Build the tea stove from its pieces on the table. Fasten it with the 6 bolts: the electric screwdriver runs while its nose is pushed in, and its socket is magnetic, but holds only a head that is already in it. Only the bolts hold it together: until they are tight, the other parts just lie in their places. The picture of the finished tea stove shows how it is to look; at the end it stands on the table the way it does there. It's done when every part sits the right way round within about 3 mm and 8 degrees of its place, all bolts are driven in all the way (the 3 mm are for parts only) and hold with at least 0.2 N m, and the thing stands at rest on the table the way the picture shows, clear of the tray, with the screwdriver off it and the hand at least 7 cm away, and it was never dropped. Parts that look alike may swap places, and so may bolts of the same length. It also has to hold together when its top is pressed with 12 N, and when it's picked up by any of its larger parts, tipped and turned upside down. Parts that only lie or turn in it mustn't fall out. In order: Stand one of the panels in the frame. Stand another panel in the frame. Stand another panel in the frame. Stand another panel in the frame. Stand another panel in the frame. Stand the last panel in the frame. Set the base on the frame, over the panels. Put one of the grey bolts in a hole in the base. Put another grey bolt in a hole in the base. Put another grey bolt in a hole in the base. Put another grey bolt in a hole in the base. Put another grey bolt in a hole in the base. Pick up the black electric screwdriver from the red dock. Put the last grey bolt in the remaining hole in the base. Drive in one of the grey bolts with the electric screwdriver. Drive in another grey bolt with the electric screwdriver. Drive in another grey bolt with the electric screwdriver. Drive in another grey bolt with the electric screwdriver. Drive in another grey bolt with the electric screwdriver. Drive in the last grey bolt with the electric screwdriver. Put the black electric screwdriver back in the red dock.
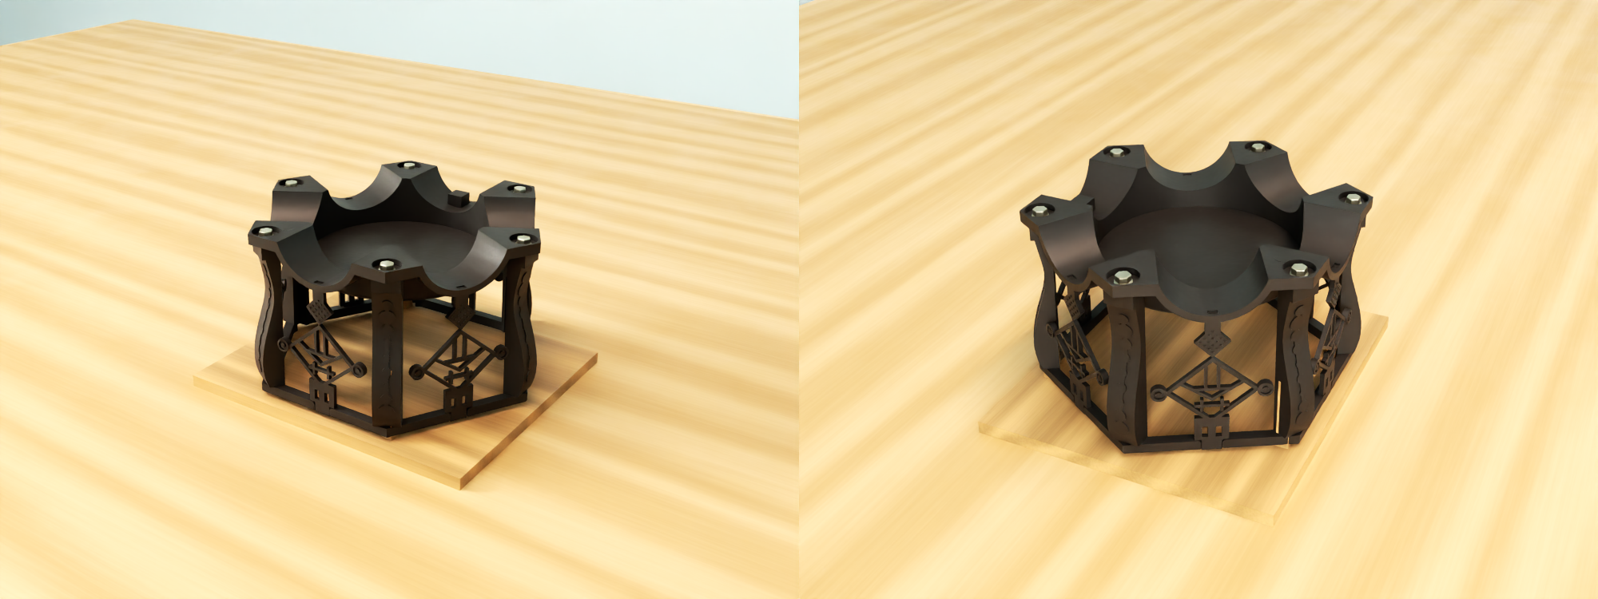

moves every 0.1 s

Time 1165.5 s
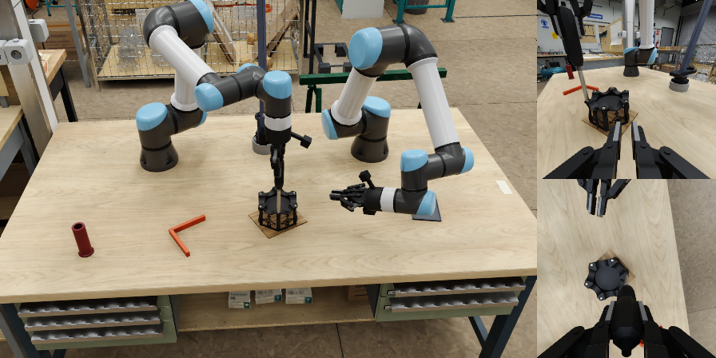C538 R504732555501600501481501402028 L550765565413524544545502589013

R500505500
R500505500
R500505500
R500505501
R500504501
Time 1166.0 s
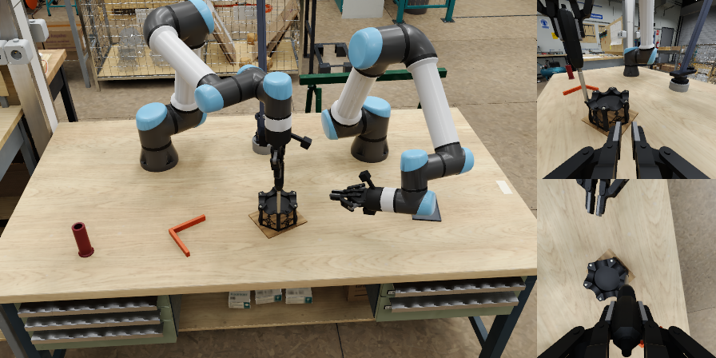C538 R504733555501600500481501402028 L550765565413524544545502589013

R500504501
hold
R500505500
R500506500
hold
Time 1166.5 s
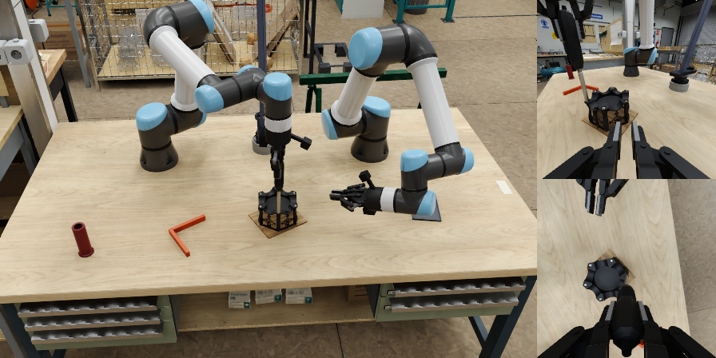C538 R504734555501600501481501402028 L550765565413524544545502589013

R500505501
R500506501
hold
R500506500
hold
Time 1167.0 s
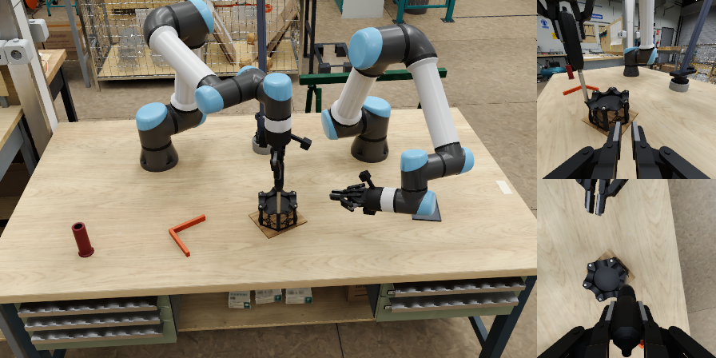C538 R504734555501600500481501402028 L550765565413524544545502589013

R500507500
hold
hold
hold
hold
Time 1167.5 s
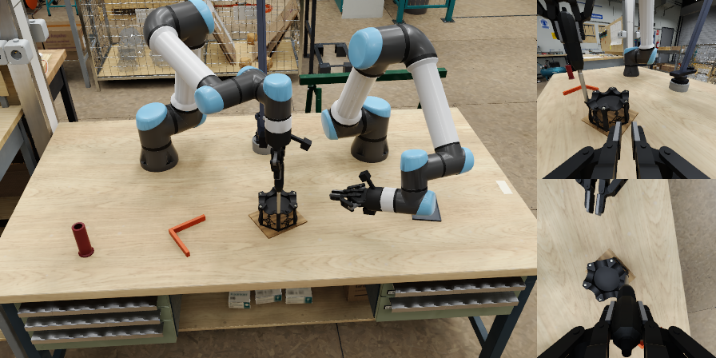C538 R504734555501600501481501402028 L550765565413524544545502589013

hold
hold
hold
hold
hold
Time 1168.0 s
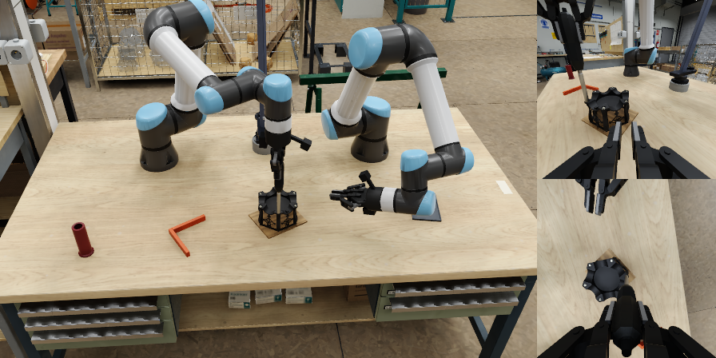C538 R504734555501600501481501402028 L550765565413524544545502589013

hold
hold
hold
hold
hold
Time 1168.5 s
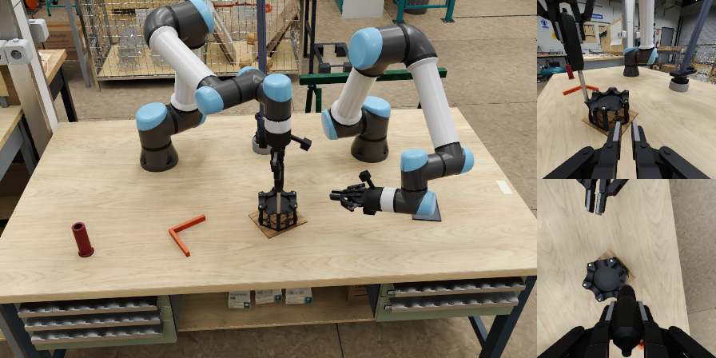C538 R504735555501600501482501402028 L550765565413524544545502589013

hold
hold
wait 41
R500504500
R500500500
R500495500
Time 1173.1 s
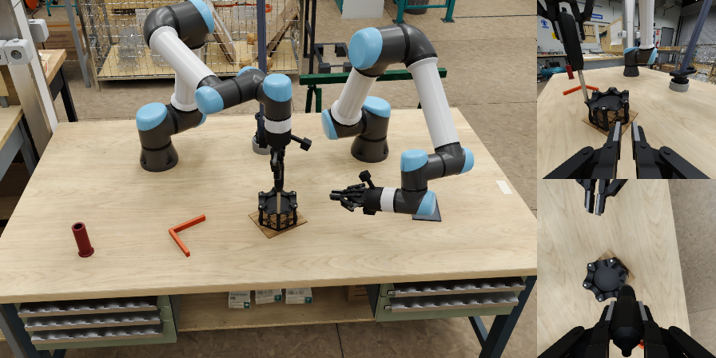C538 R504734555501600501481501402028 L550765565413524544545502589013

R500489500
R497484500
R483482498
R468487496
R457491494
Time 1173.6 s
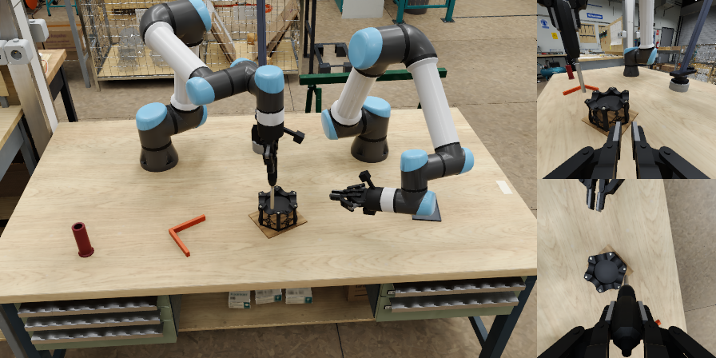C538 R499728555501600501481501402028 L550765565413524544545502589013

R451493494
R450494494
R452494493
R451494493
R451493493
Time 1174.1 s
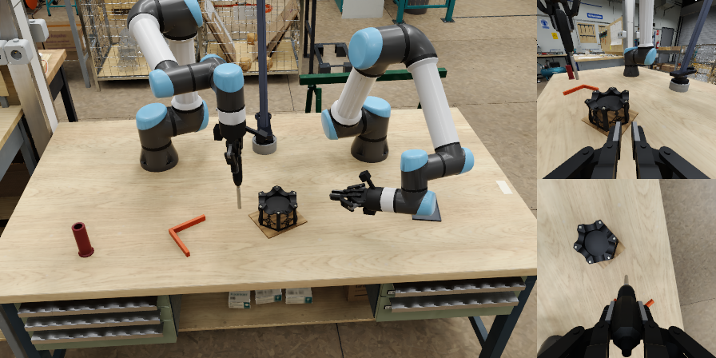C538 R470725551502600501481501402028 L550765565413524544545502589013

R451493494
R450494494
R449495494
R450495494
R450495494
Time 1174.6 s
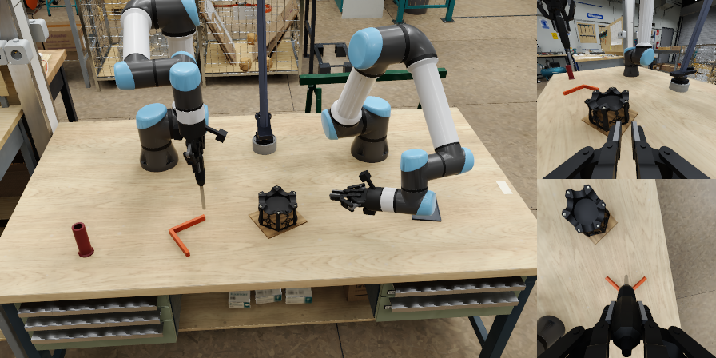C538 R443722547502600500481501402028 L550765565413524544545502589013

R448496494
R449498494
R450497493
R450497493
R450497493499500501500
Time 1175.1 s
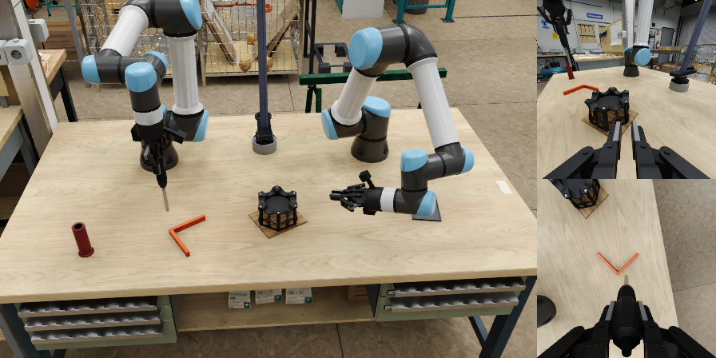C538 R415720544502600500481501402028 L550765565413524544545502589013

R449497492
R450498492
R451498492
R450498492
R450499493
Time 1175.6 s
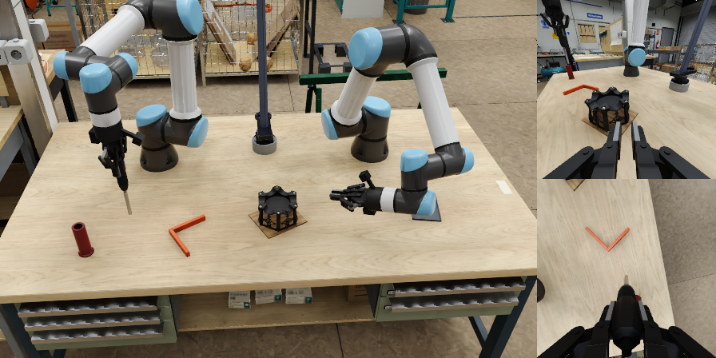C538 R387719540502600499481499402028 L550765565413524544545502589013

R449501493
R450500493500500500500
R451499493
R456499493
R461500493
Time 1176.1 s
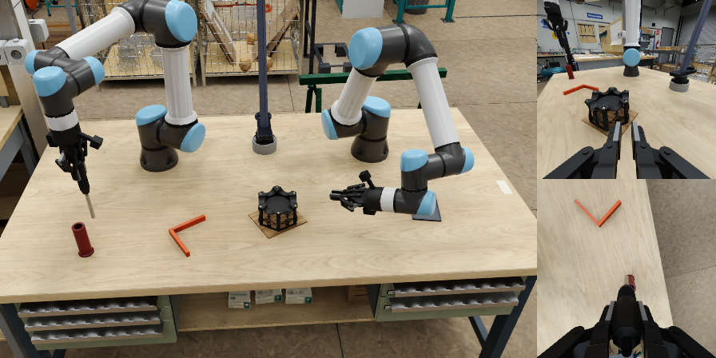C538 R361720536503600499481499402028 L550765565413524544545502589013

R469501496
R478502498
R488504499
R496507499
R500513499
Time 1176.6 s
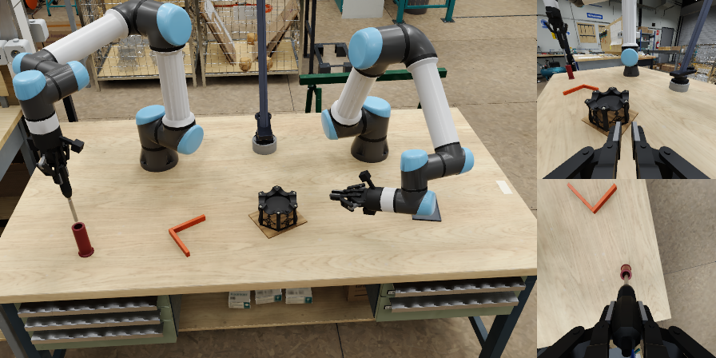C538 R350722535502600499481499402028 L550765565413524544545502589013

R501520499
R500529500
R499535500
R499536500
R500534501
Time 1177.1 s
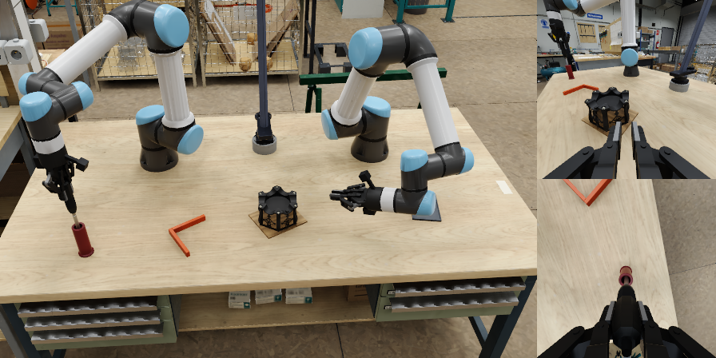C538 R350738534502600499481499402028 L550765565413524544545502589013

R500530501
R500525500
R501517500
R501511500
R500508500
